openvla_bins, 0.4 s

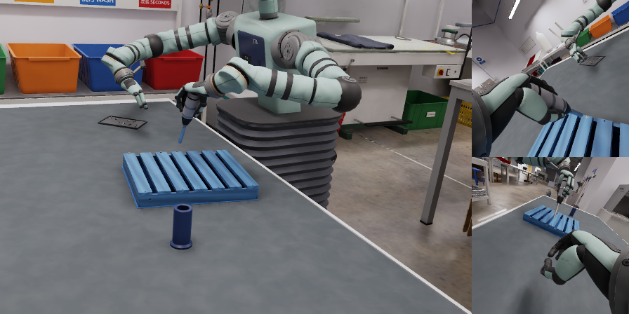R -296 -156 1709, 38 86 35, 30 25 -92, 0, tips 15 31 90, 15 49 91, 5 36 61. L -130 -129 1429, -32 73 60, 85 50 -16, 26, tips 14 -18 104, 21 -56 105, 6 -56 106. Base. Camera 567, 9 -93 -35

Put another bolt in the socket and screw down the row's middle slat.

96 128 157 113 74 133 0 128 128 128 128 128 128 128 128 128 128 128 128 128 128 128 34 128 128 128 128 128 128 128 128 128 128 128 128
